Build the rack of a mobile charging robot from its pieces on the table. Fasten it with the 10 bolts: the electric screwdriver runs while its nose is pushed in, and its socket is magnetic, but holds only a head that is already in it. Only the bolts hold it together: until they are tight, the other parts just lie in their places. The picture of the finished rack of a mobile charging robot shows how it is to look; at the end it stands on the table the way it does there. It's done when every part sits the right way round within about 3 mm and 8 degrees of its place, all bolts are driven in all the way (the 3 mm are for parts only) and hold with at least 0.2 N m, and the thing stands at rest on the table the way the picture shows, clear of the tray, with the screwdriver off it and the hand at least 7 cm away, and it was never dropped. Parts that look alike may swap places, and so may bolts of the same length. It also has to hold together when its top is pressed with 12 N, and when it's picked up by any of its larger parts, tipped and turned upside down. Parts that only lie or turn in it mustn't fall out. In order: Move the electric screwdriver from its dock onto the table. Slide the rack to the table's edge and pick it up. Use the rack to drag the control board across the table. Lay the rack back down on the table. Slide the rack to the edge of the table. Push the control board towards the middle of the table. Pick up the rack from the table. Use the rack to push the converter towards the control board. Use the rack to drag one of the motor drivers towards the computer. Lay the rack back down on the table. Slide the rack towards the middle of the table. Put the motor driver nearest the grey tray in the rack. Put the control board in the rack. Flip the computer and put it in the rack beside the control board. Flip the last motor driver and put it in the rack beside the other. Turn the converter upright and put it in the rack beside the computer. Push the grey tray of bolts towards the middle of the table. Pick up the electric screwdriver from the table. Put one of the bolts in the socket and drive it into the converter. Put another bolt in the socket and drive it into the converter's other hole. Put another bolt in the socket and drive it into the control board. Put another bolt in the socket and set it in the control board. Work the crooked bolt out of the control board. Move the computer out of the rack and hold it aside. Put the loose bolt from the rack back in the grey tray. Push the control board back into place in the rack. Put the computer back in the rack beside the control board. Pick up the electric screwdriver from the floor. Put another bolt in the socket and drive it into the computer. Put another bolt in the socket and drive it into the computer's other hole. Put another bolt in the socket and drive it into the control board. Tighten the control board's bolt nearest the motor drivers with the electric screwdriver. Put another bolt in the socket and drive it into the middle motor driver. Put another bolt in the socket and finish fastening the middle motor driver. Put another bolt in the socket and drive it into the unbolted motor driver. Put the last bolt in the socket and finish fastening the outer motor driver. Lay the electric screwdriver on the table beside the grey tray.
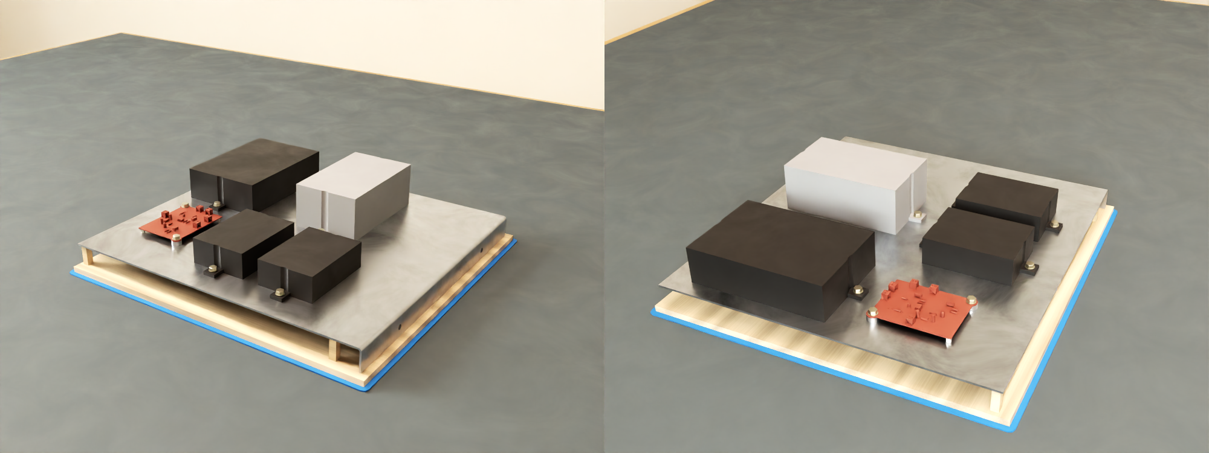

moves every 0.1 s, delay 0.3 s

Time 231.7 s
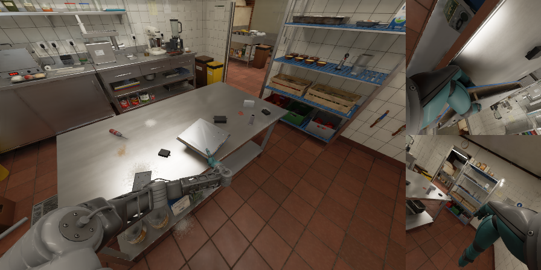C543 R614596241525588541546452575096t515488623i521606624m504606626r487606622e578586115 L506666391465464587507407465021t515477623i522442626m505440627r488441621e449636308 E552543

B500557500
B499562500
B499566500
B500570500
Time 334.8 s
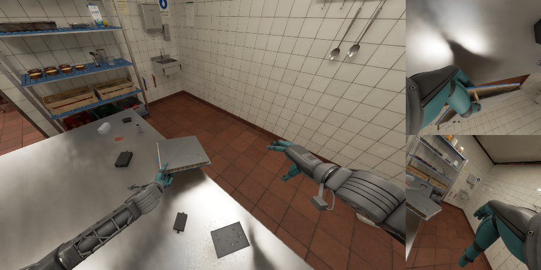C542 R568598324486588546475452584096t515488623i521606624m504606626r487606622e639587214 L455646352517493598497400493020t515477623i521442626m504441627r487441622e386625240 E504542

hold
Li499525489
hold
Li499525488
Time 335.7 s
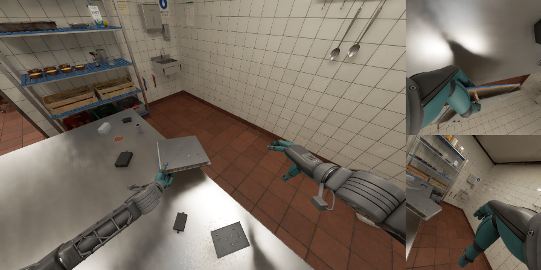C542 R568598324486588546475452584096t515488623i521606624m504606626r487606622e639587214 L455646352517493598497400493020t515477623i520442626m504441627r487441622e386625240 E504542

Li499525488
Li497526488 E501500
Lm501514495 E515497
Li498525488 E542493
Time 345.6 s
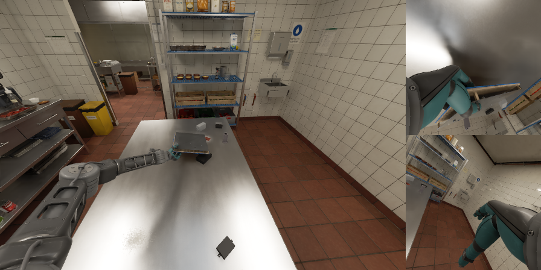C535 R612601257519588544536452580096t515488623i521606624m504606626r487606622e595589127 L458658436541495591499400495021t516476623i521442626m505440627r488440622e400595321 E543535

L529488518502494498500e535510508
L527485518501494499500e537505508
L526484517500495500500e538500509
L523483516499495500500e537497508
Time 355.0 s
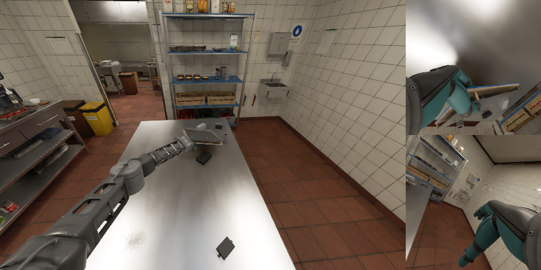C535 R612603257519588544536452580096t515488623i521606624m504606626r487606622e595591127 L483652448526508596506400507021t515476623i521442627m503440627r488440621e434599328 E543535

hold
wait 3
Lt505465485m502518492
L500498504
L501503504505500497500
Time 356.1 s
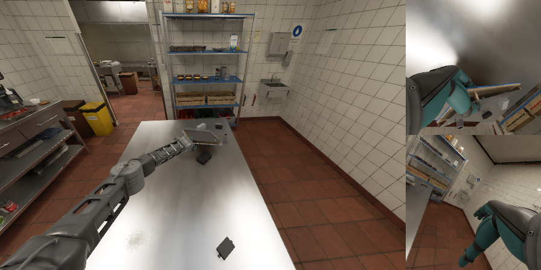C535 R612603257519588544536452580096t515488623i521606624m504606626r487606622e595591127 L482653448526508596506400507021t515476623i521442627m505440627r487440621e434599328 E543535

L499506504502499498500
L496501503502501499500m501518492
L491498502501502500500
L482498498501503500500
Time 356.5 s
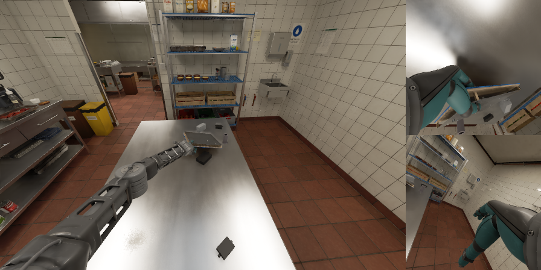C535 R612603257519588544536452580096t515488623i521606624m504606626r487606622e595591127 L483659448526508596505400507021t515476623i521442627m504440627r487440621e437602327 E543535

L476499495502504499500m501517493
L472500493502505499500
L472499492502506499500
L473497492502506499500
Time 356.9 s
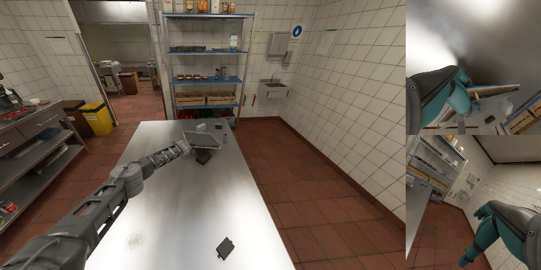C535 R612603257519588544536452580096t515488623i521606624m504606626r487606622e595591127 L478659447529510595506401508020t516476623i521442627m504440627r487440621e433602327 E543535

L473497492502505499500t504463484i497531485m501523489
L474497492503505499500i497531486m501524490
L475497491503504498500t506460483i496532485m502524490
L475498490503504498500t506460482i496532483
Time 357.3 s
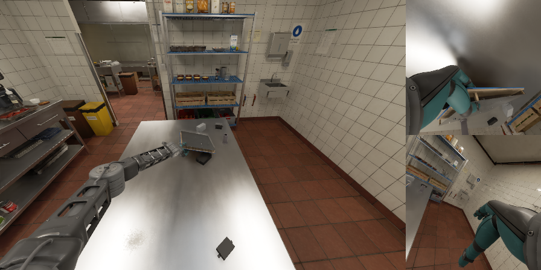C535 R612603257519588544536452580096t515488623i521606624m504606626r487606622e595591127 L468660442537510592507401508015t514475623i521446625m505442627r487440622e417600325 E543535

L476497490503504498500t507457481r501504499
L478497488502503498500i496529485m504522488
L481495487t508455480i496529484
L482497484i496528484m503520488
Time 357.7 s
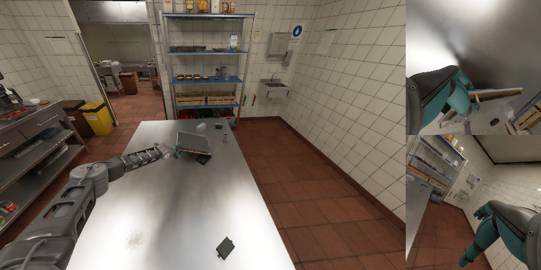C535 R612603257519588544536452580096t515488623i521606624m504606626r487606622e595591127 L458660438542509590508401507014t512476623i522449626m502445629r487443620e405597323 E543535

L482498483i496528484m503522487
L483497482503499498500
L484497481m502523487
L485497481
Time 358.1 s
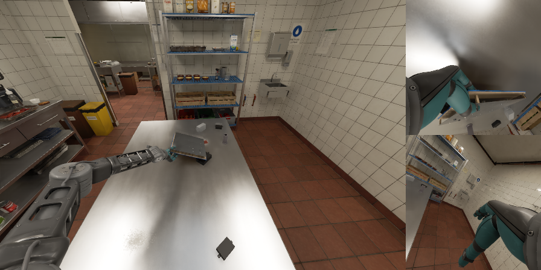C535 R612603257519588544536452580096t515488623i521606624m504606626r487606622e595591127 L450660431544510589508401507014t512476624i522450626m504445629r488442621e395592319 E543535

L484497482
L485497484502499498500
L486496487
L491497493r500505498
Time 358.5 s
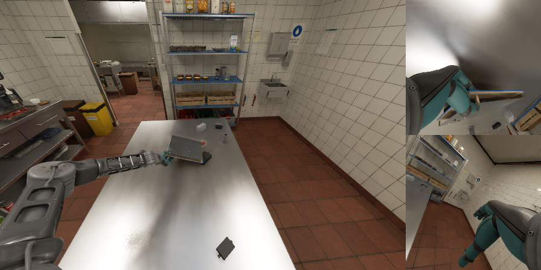C535 R612603257519588544536452580096t515488623i521606624m504606626r487606622e595591127 L443660421543510590508401507014t511476624i522449626m503445629r488442621e386587315 E543535

hold
L499496505
hold
L499496505503500498500
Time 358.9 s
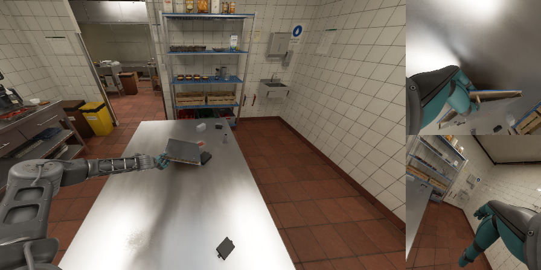C535 R612603257519588544536452580096t515488623i521606624m504606626r487606622e595591127 L439660415542511590508401508013t512476624i522449626m503445629r488443621e381581311 E543535

hold
L500496505
hold
hold
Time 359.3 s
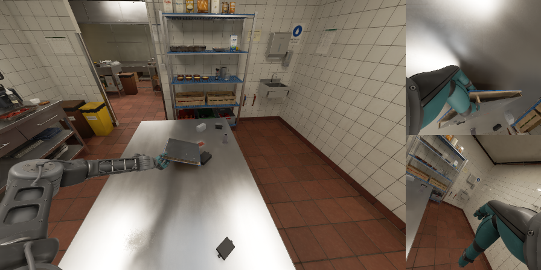C535 R612603257519588544536452580096t515488623i521606624m504606626r487606622e595591127 L439660415542510590508401507014t512476624i522449626m503445629r488443621e381581311 E543535

hold
hold
hold
hold
hold
hold
Lt508456480
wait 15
Lt507456480
hold
hold
hold
hold
hold
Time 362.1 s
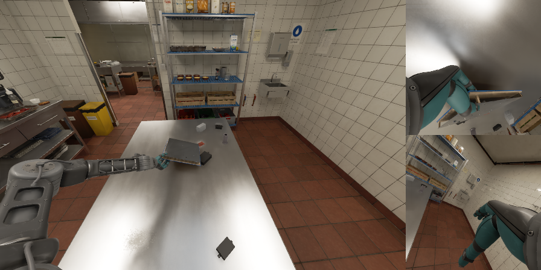C535 R612603257519588544536452580096t515488623i521606624m504606626r487606622e595591127 L439660415542510590508401507014t511476624i521450626m503445629r488443621e381581311 E543535

hold
hold
hold
hold
hold
hold
hold
hold
hold
hold
hold
hold
hold
hold
hold
hold
hold
hold
hold
hold
hold
hold
hold
hold
hold
hold
hold
hold
hold
hold
hold
Lt508456480
hold
hold
hold
hold
hold
hold
hold
hold
hold
hold
hold
Li496530483
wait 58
Lt507456480
hold
hold
hold
hold
hold
hold
hold
hold
hold
hold
hold
hold
hold
hold
hold
hold
hold
hold
hold
hold
hold
hold
Lt508456480
hold
hold
hold
hold
hold
hold
hold
hold
hold
hold
hold
hold
hold
hold
hold
hold
hold
hold
hold
hold
hold
hold
hold
hold
hold
hold
hold
hold
hold
hold
hold
hold
hold
hold
hold
hold
hold
L502496506
L504496506 B498501501
L509496506 B496503503
L511496506503501498500 B495504504
L514495506 B494505505
L517495506503501498500 B493506505
L521496506 B492508506
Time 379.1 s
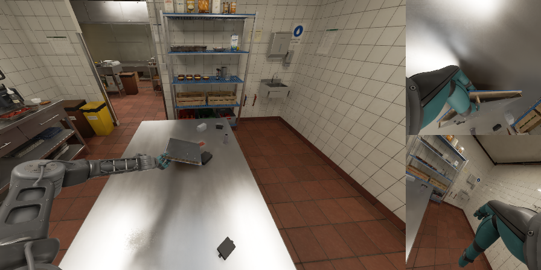C535 R612603257519588544535452580096t515488623i521606624m504606626r487607622e595591127 L441660416542510590508401507013t511476624i521449626m503445629r488443621e382582312 E543535

L523496507503502498500 B491509507
L526496507 B490509508
L529496506503502498500 B489510509
L531498505502502497500i496529483 B489511510
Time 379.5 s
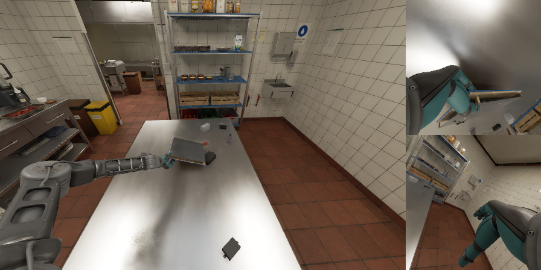C535 R611605259518588544535452581096t515488623i521606624m504606626r487606622e596593129 L446662417543510590509401507014t511476624i521450626m503445629r488443621e384587313 E543535

L531497506 B488511510
L531496505503502498500 B488511510
L533497503503502498500 B488512510
L532497504503502498500 B488513510
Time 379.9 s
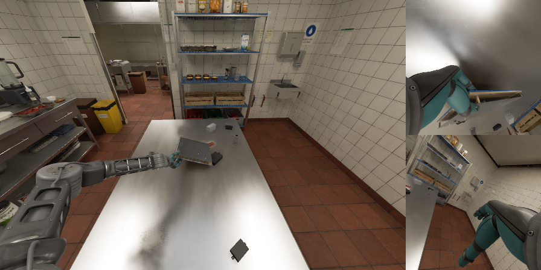C536 R608603259518588544534452581096t515488623i521606624m504606626r487606622e594591129 L453660416544510589508401507014t511476624i521450626m503445629r488443621e385589314 E543535

L532497504 B488512510
L532497502502502497500 B488512510
L531497501502502497500 B489512509
L528497502 B490511509
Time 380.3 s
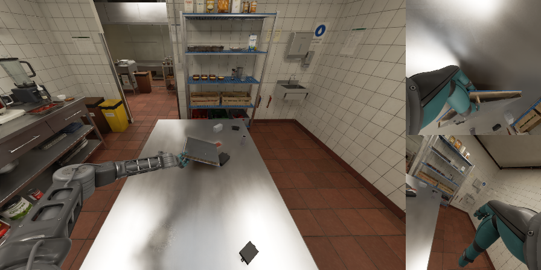C536 R608607257519588544536452580096t515488623i521606624m504606626r487606622e591595126 L470664418549510587509401506014t511476624i522450626m503445629r488443621e393598319 E543535

L526497502503501498500m503523486 B490510508
L525497501503502498500 B491509508
L522497500 B492509507
L518497502502501497500 B494508506
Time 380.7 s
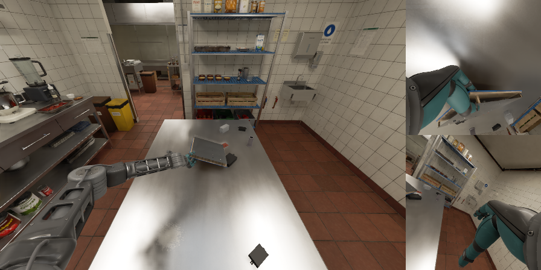C536 R611608259518588544534452581096t515488623i521606624m504606626r487606622e596596128 L482664418550510586509401507014t511476624i522450626m503445629r488443621e402603320 E543535

L515497502 B495506505
L513497501 B496504504
L510498501503500498500 B497503503
L505498502r501505498 B498503501
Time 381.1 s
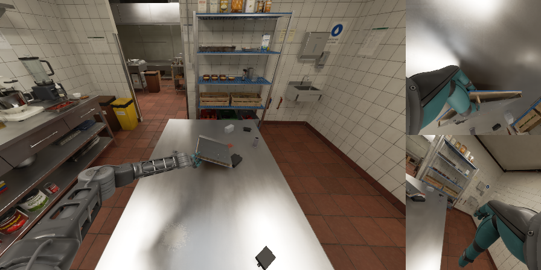C535 R612605259518588544535452581096t515488623i521606624m504606626r487606622e597594129 L493662418552510585509401506014t511476624i522450626m503445629r488442621e409604323 E543535

L502497503
hold
hold
hold
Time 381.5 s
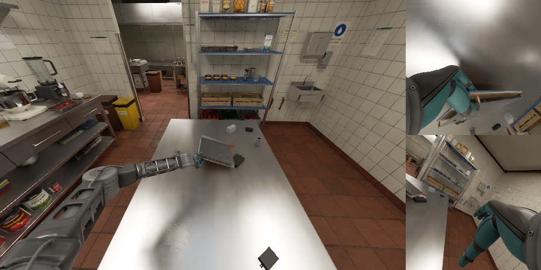C536 R613605257518588544535452581096t515488623i521606624m504606626r487606622e597593127 L497661416552510585509401506014t511476624i522450626m503445629r488442621e412604321 E543535

hold
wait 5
L500497501504500497500
hold
hold
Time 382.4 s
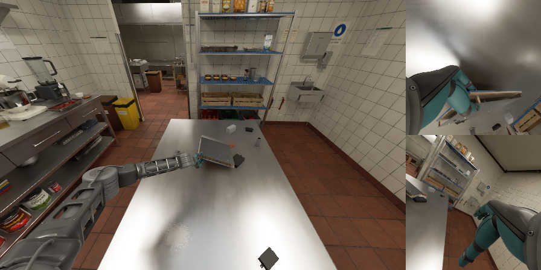C536 R613605257518588544535452581096t515488623i521606624m504606626r487606622e597593127 L497661416552510585509401506014t511476624i522450626m504445629r488442621e412604321 E543535

hold
L499497501502500498500
L496497498500499498500
L493496496499499498500
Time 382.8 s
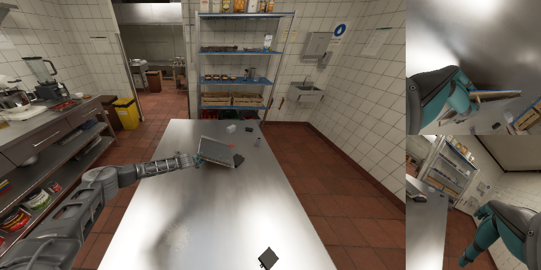C536 R613605257518588544535452581096t515488623i521606624m504606626r487606622e597593127 L497661415552509585509400505014t511476624i522449626m504445629r488442621e411604321 E543535

L491496494499499499500
L490497494499499499500
L491498494498499499500
L491498494498500499500t509456480
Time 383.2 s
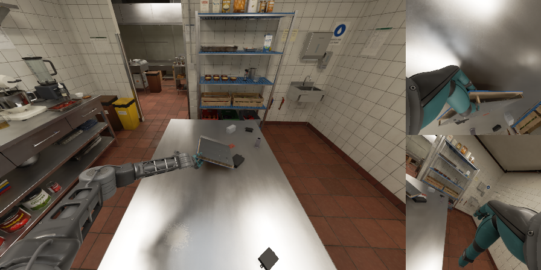C536 R613605257518588544535452581096t515488623i521606624m504606626r487606622e597593127 L495661414552512585509401508013t511476623i522450626m504445629r488442621e410603321 E543535

L490497493498500499500
L489498492
L488499491
L489499491
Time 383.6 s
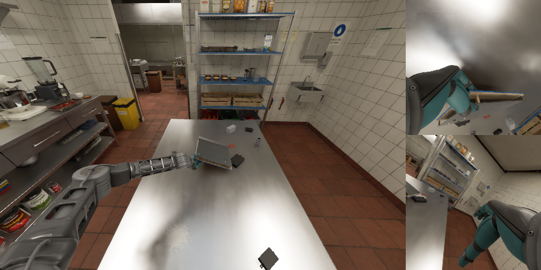C536 R613605257518588544535452581096t515488623i521606624m504606626r487607622e597593127 L491661411551515585509401512013t510475623i522450626m504445629r488442621e406601320 E543535

L489498492i496529484
L491498494t510456481
Lt511456480
hold
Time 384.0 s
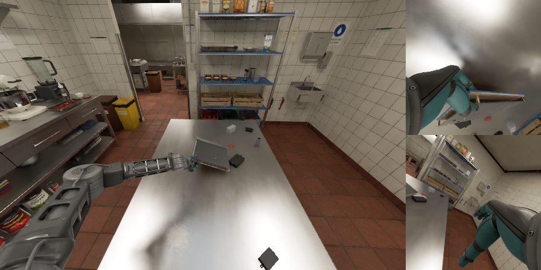C536 R613605257518588544535452581096t515488623i521606624m504606626r487606622e597593127 L487661407551516585509401513013t510476623i522450626m504445629r488442621e401599319 E543535

hold
hold
Lm502523487
hold
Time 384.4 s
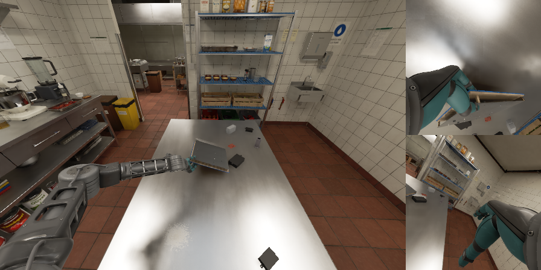C536 R613605257518588544535452581096t515488623i521606624m504606626r487606622e597593127 L485661406551516585509401514013t511476623i521450626m504445629r488442621e399597318 E543535

hold
hold
hold
hold
Lt511456480
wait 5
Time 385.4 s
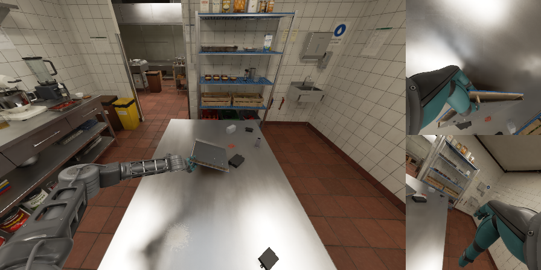C536 R613605257518588544535452581096t515488623i521606624m504606626r487606622e597593127 L485661406551517585509401514013t511476624i521450626m504446629r488443621e399597318 E543535

hold
hold
hold
hold
hold
hold
Lm502522487
hold
hold
hold
Lt511456480
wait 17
Li496529484
hold
hold
hold
hold
hold
hold
hold
hold
hold
hold
L499498500
L493498495501501499500
L487498489t511456480
L483498483501499499500
L484498479501498499500
L490497476501497499500
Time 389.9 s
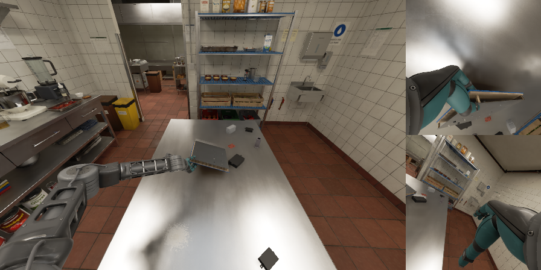C536 R613604257519588544535452581096t515488623i521606624m504606626r487606622e597593127 L485661405551517585510401514013t511476624i522449626m504446629r488443621e398597318 E543535

L495498475501496499500m502521488
L500498476501495498500
L502498478501494498500
L504498479501493498500
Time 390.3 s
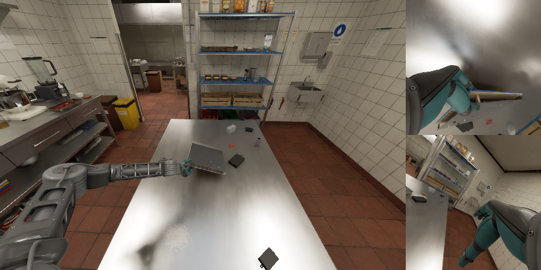C536 R613605257518588544535452581096t515488623i521606624m504606626r487606622e597593127 L479661397548517586510401514013t512476624i522449626m504446629r488443621e391593315 E543535

L506498478501493498500
L507498478501494499500
L508498478501494499500
L509498478502493498500
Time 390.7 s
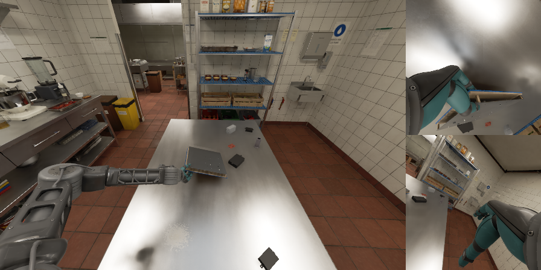C536 R613605257518588544535452581096t515488623i521606624m504606626r487606622e597593127 L479661387541517590508401515013t512476624i522449626m503446629r488443621e390593314 E543535

L509499478502493498500
L509500478502494498500r500503499
L510500479502494498500
L511500479502493499500
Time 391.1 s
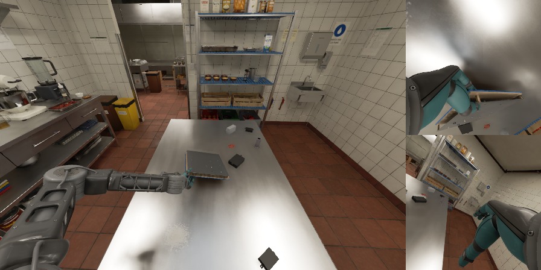C536 R613605257518588544535452581096t515488623i521606624m504606626r487606622e597593127 L482661378532517593506401516013t513476624i522449626m503446629r488444621e392595314 E543535

L511500479502493499500e516511505
L512500479502494498500t508456479
L511500480502494498500
L511501479502493498500
